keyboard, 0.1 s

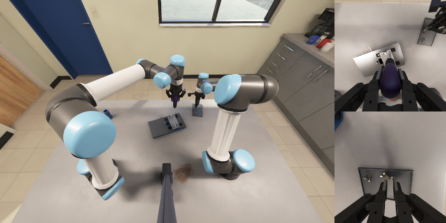R 276 811 688, -5 97 -24, 18 24 95, 13. L 58 582 551, 2 100 0, 100 -2 1, 34. Camera 1616, 0 80 60, 100 0 0

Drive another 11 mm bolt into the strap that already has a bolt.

R> f2 L> f2 x9
